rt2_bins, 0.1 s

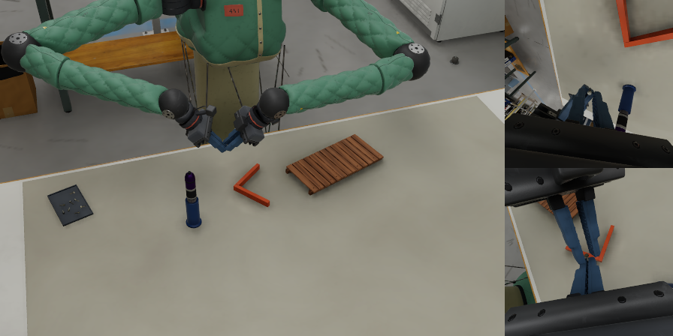R 633 -222 160, 22 62 -75, 94 -35 -1, 2. L 642 -203 175, -22 -60 -77, 96 -1 -27, 14. Base. Camera 1988 -552 1357, -70 22 -68, 29 96 1

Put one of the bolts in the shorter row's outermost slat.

0 128 128 128 128 128 128 255 128 128 128 128 128 128 255 128 128 128
